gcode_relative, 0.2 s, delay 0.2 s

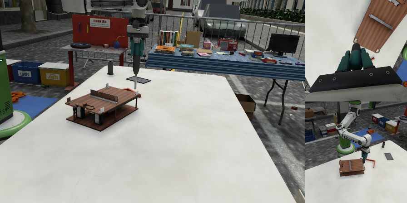R 846 -177 1046, 2 -4 -100, -97 -26 0, 32. Base. Camera 1051 -1332 1266, -9 93 -36, 99 13 7

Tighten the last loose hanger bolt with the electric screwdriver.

G91 G1 X3.4 Y7.5 Z-0.5 A0.0 B0.0 C0.0 S0.0
